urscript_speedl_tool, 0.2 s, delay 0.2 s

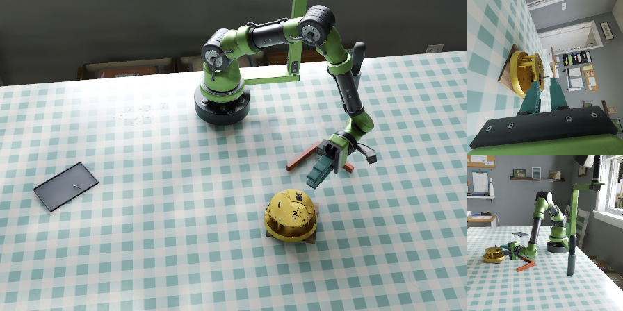R 196 1127 878, -63 13 -76, -9 -99 -10, 22. Camera 1974, 0 76 65, 100 0 0

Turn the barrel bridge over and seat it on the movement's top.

speedl(in_tool([-0.001, 0.018, 0.009, 0.24, -0.01, 0.45]), a=5)
rq_move(118)
